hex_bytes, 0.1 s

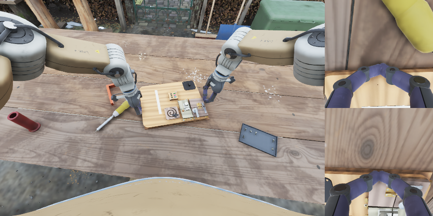R 212 547 405, -14 99 -3, 17 0 -98, 0, tips 0 -5 145, 0 4 146. L -108 564 350, 12 99 2, -17 0 99, 0, tips 0 6 143, 0 -1 141. Base. Head 0 57. Camera 581, 0 84 54, 100 0 0

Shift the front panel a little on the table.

7F07FF802800800800FFF8008008008008008007F97FF7FD800800800FFF800800800800800800800800800800800
